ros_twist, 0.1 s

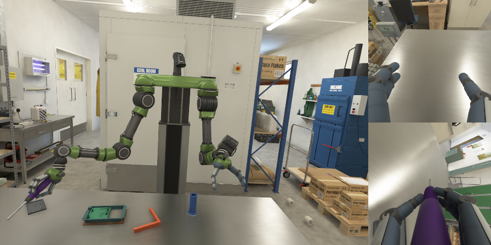R 550 -658 886, 85 -30 -44, 31 -40 86, 18, tips 0 -18 145, 12 16 146, -12 18 146. L 633 264 1013, 78 16 -60, 9 -99 -14, 118, tips 0 68 145, 12 -67 146, -12 -67 147. Base. Camera 1473 0 1433, -98 5 -17, 4 100 6

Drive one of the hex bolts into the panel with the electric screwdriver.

right_twist: {linear: {x: -0.075, y: 0.014, z: -0.010}, angular: {x: 0.76, y: -0.47, z: -0.64}}
right_gripper: {position: 0.004}
right_thumb: {thumb_x: 0.000, thumb_y: 0.000, thumb_z: 0.000}
right_index: {index_x: 0.000, index_y: 0.000, index_z: 0.000}
right_middle: {middle_x: 0.000, middle_y: 0.000, middle_z: 0.000}
left_twist: {linear: {x: 0.000, y: 0.000, z: 0.000}, angular: {x: 0.00, y: 0.00, z: 0.00}}
left_gripper: {position: 0.118}
left_thumb: {thumb_x: 0.000, thumb_y: 0.000, thumb_z: 0.000}
left_index: {index_x: 0.000, index_y: 0.000, index_z: 0.000}
left_middle: {middle_x: 0.000, middle_y: 0.000, middle_z: 0.000}
cmd_vel: {linear: {x: 0.000, y: 0.000}, angular: {z: 0.00}}
